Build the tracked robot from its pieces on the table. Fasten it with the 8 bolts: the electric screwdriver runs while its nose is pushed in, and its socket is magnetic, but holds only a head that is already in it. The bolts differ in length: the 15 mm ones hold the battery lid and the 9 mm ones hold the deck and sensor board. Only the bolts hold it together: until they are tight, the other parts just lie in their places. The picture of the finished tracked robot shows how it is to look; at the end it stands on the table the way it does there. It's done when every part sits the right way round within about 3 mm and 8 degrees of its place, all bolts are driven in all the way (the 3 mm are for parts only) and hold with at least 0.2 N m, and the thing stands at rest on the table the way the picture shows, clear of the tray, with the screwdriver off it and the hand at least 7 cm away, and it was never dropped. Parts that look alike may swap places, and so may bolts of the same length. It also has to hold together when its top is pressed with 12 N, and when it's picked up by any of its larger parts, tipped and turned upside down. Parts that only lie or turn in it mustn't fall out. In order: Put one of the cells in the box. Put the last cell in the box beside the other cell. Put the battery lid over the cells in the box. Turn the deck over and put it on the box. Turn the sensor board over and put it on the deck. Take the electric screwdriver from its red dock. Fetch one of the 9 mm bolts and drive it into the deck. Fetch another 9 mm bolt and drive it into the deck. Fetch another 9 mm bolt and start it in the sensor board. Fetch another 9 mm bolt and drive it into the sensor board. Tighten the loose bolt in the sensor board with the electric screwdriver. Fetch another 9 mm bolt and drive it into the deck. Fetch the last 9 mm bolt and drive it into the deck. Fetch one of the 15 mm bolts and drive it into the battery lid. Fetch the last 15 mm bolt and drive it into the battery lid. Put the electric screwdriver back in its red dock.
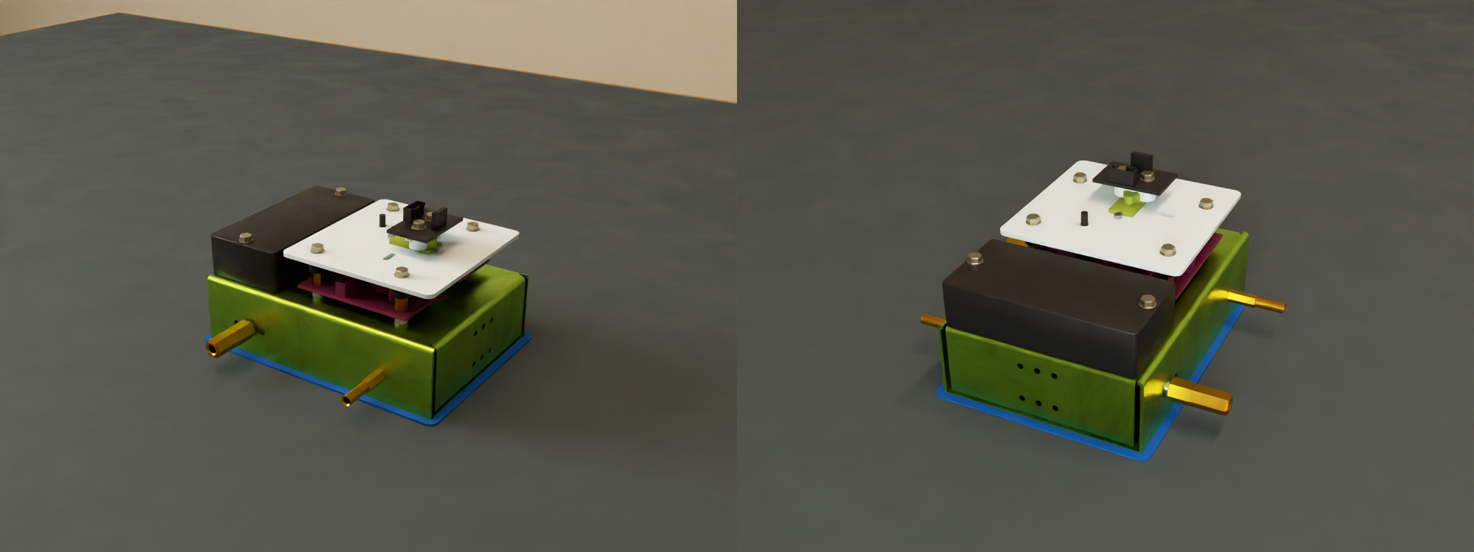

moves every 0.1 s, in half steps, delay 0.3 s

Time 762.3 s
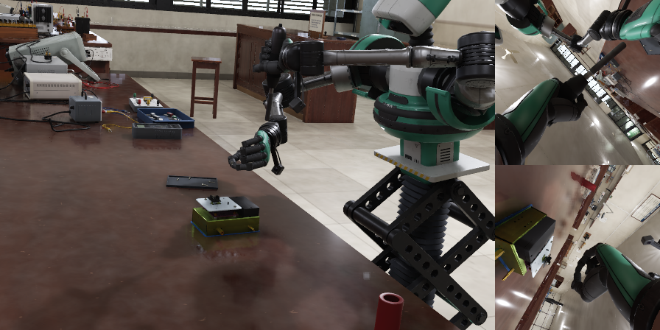C515 R501600608413524457544498410000t518540606i519553608m507545564r490542558l478541552e536571733 L514538615411500546454491412000t535437603i519464570m505465570r491470567l479471565e626526546

L531586493521504511500r499490484e510552490
Re494498500 L521580497518502513500
L513562499511502512500
L511532500507502507500
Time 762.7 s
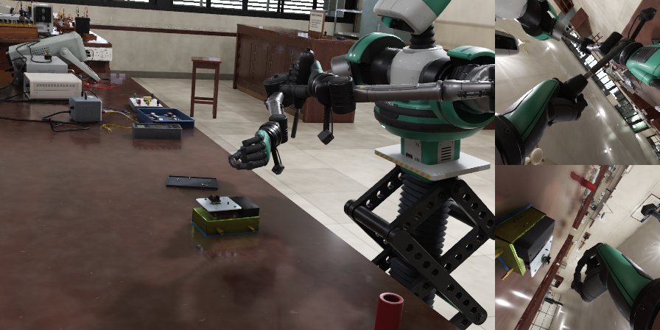C515 R501600608413524457544498410000t518540606i519553608m507545564r490542558l478541552e536571733 L526549613411492546454504411000t535437603i519464570m505465570r492470567l479471565e635536543

R504504502 L508522500i502493486
L503504500500500500500r498490485
Ll498488483
R500500500
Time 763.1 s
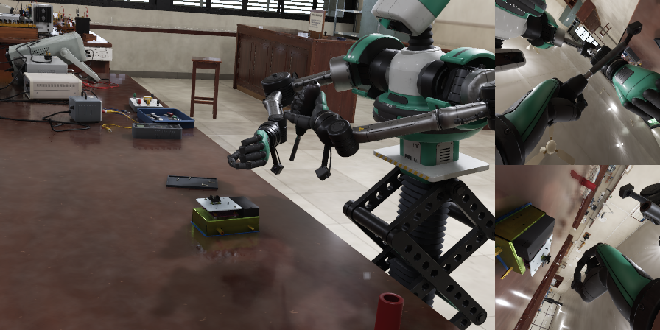C515 R501600608413524457544498410000t518540606i519553608m507545564r490542558l478541552e535571733 L530563612413479545452509413000t535437603i519464570m505465570r491470567l479471565e633542543

hold
hold
hold
hold
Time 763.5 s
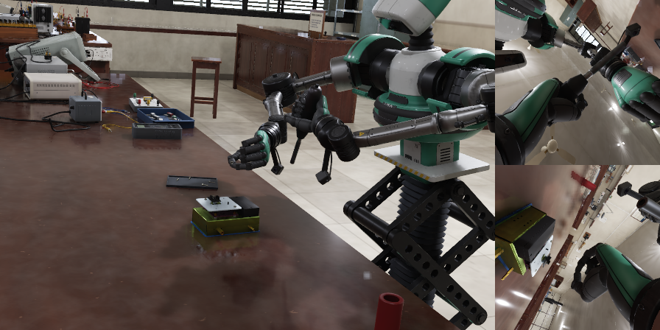C515 R501600608413524457544498410000t518540606i519553608m507545564r490542558l478541552e535571733 L530563612413479545452509413000t536437603i520464570m505465570r491470567l479471565e633542543

hold
hold
Lr499490485
hold
hold
hold
Li501492486
hold
hold
hold
hold
hold
hold
hold
Ll499488483
hold
hold
hold
hold
hold
hold
Ll498488483
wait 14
L500492500496500498500
L496480498487498495500r500490485l499488483
L492468497478498491500
L486460494471500486500
L478452493469498485500
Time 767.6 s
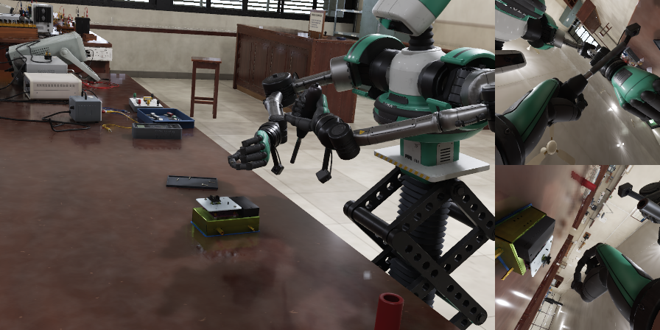C515 R501600608413524457544498410000t518540606i519553608m507545564r490542558l478541552e535571733 L530563612413480546452507412000t536437603i520464570m505465570r491470567l479471565e633542543

L465446492468498483500r499490485
L449442490470498482500
L435442486477498481500
L424446486485496484500i501493486
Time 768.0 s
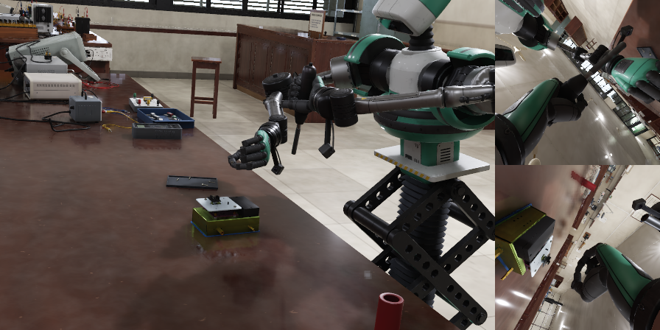C515 R501600608413524457544498410000t518540606i519553608m507545564r490542558l478541552e535571733 L526554611412497547453494412000t536437603i520464570m505465570r492470567l479471565e635535543

L417454484493496487500l498488483
L413462485500498492500r498490485
Rt501504498 L408476489506500495500
L414496498510502502500e414514539
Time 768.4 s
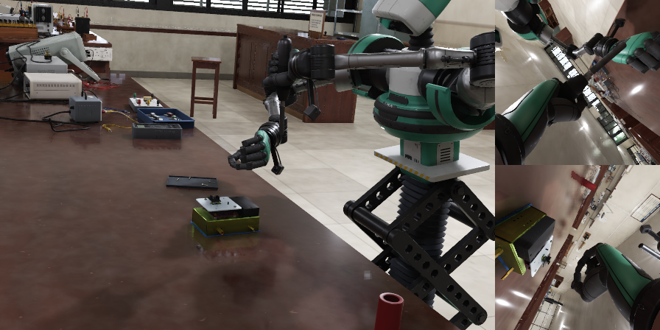C515 R501600608413524457544498410000t518540606i519553608m507545564r490542558l478541552e535571733 L512544608412514545453486413000t536437603i520464570m505465570r491470567l479471565e625522548

L430530516508510509500
L453558532504518513500
L481564545495522513500
L503564544488520508500
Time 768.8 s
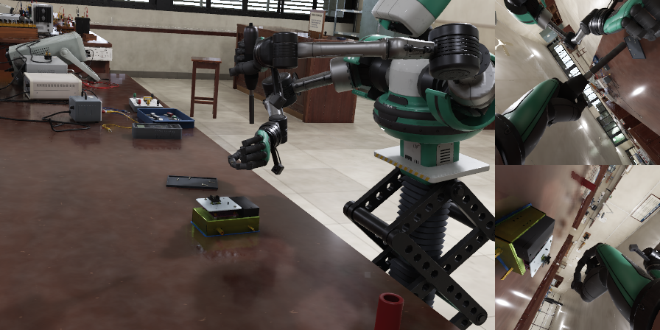C515 R501600608413524457544498410000t518540606i519553608m507545564r490542558l478541552e535571733 L493541607413514547451491413000t536437603i520464570m505465570r491470567l479471565e607520556

L509554536488514505500
L505542523494508503500e485510511
L501534510497504500500r499490485
L501524501
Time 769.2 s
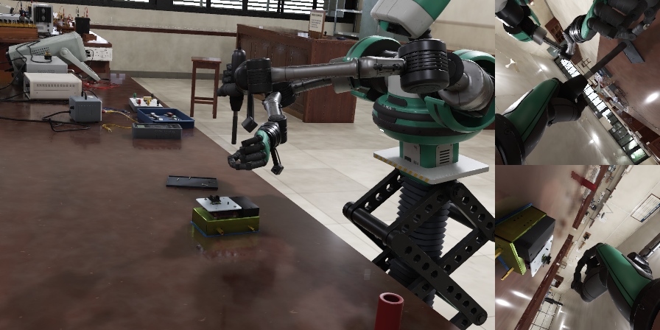C515 R501600608413524457544498410000t518540606i519553608m507545564r490542558l478541552e535571733 L489555616420509560440483422000t536437603i520464570m505465570r491470566l479471565e595529562

L503516500
hold
hold
hold
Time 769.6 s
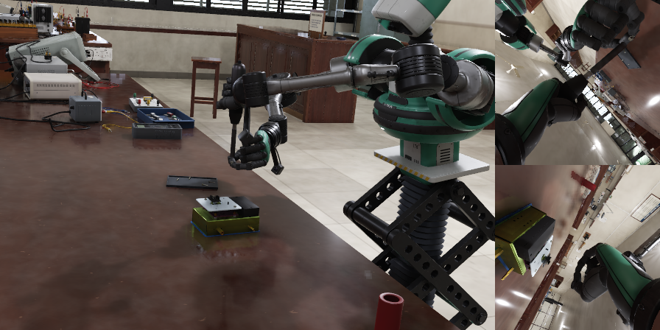C515 R501600608413524457544498410000t518540606i519553608m507545564r490542558l478541552e535571733 L490562618422510562438482424000t536437603i520464570m505465570r491470566l479471565e592532563

hold
hold
hold
Li502493486
hold
hold
hold
hold
hold
hold
hold
hold
Li501493486l499488483
hold
hold
hold
hold
hold
hold
Ll498488483
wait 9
Lr500490485
hold
hold
Lr499490485
hold
hold
hold
R501496501500496500500 Ll499488483
R501494501500492500500
R500492503500490500500
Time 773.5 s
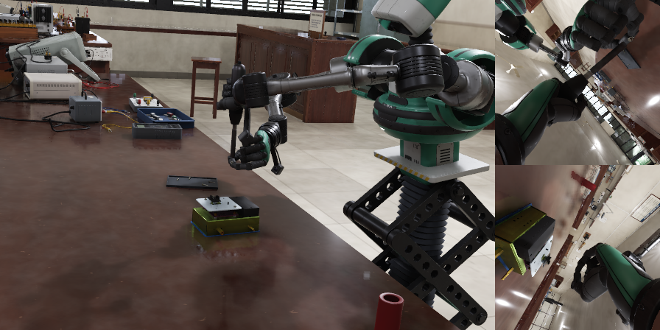C515 R501600608413524457544498410000t518540606i519553608m507545564r490542558l478541552e535571733 L490562618422510561438482424000t536437603i520464570m505465570r491470566l479471565e592532563

R500490503500490500500
R500490500
R501492499 Lr498490485l498488483
R501494499500504500500
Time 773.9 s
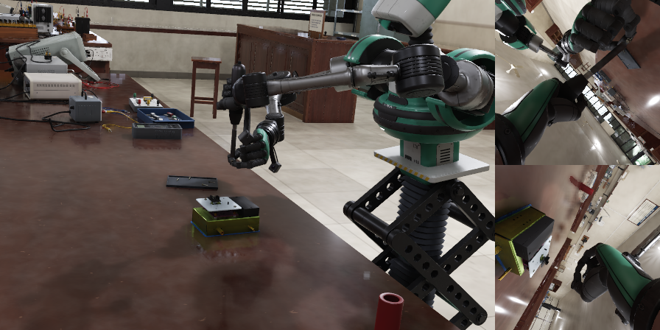C515 R501599608416524452549498413000t518540606i519553608m507545564r490542558l478541552e535570734 L490562618422510561438482424000t536437603i520464570m505465570r491470566l479471565e592532563

R503494500500512500500
R503494500500514500500
R503494500500512500500
R500494500
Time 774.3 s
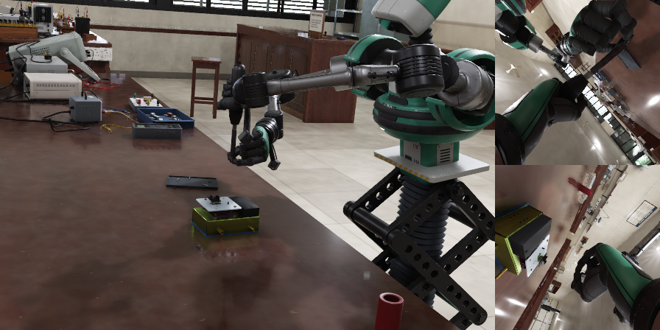C515 R501597608415524452548498413000t518540606i519553608m507545564r490542558l478541552e534568734 L490562618422510561438482424000t536437603i520464570m505465570r491470566l479471565e592532563

R500496500499498501500
R500496500499490501500 Lr499490485
R500498503500484500500
R500496503501482501500
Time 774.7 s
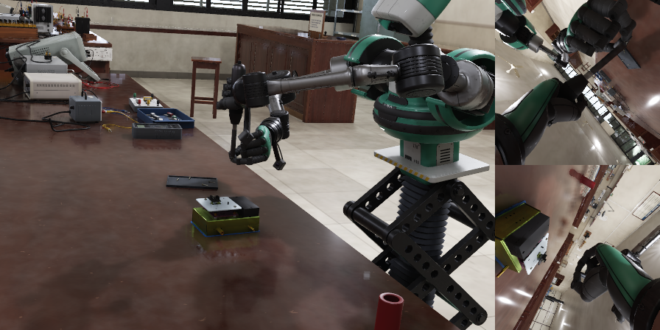C515 R501596608412524458543498410000t519540606i519553608m507545564r490542558l478541552e534569733 L490561618422510561438482424000t536437603i520464570m505465570r491470566l479471565e593532563

R501498501500482500500
R501498501500482500500
R499498501500484500500
L500498500
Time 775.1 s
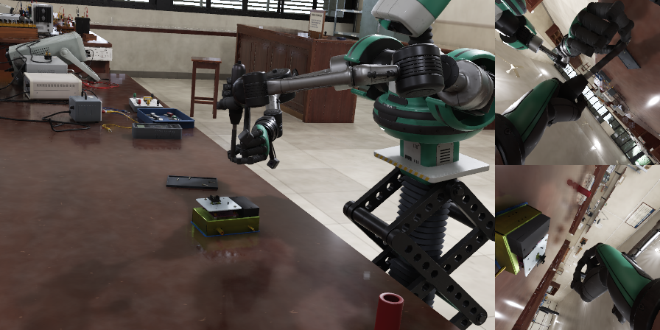C515 R501596607418523447554498416000t519540606i519553608m507545564r490542558l478541552e534567735 L490561618422510561438482424000t536437603i520464570m505465570r491470566l479471565e592532563

R503496500500504500500
R503496500500514500500
R504496499500516500500
R503498497500516500500
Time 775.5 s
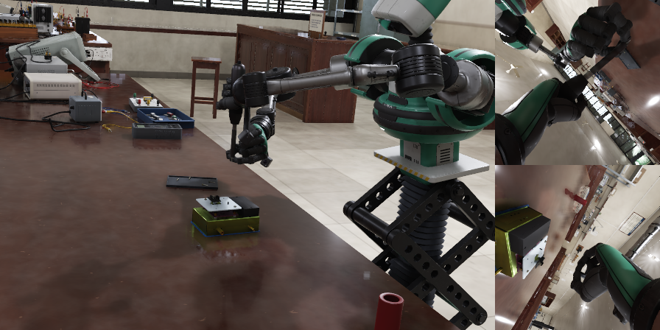C515 R501596607422523442559498419000t519540606i519553608m507545564r490542558l478541552e534567736 L490561618422510561438482424000t536437603i520464570m505465570r491470566l479471565e592532563

R501498499500514500500
R501498501500506500500
R501500501500496500500
R500504503
